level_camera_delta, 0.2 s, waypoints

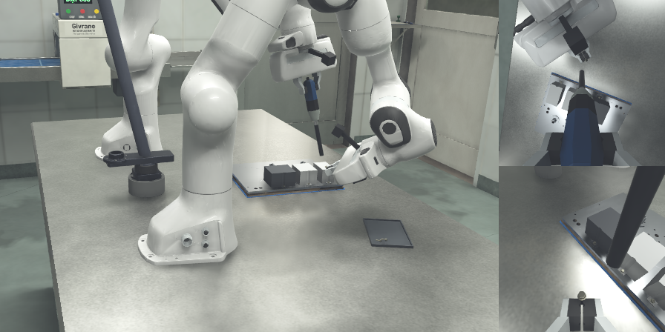R 233 492 1437, -80 48 35, 35 -9 93, 2. L 166 282 1485, 25 96 -12, -78 13 -61, 30. Camera 591, 1 32 95, 100 -3 0

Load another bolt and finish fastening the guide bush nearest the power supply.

R497499505493505507498 L500503486499500499470
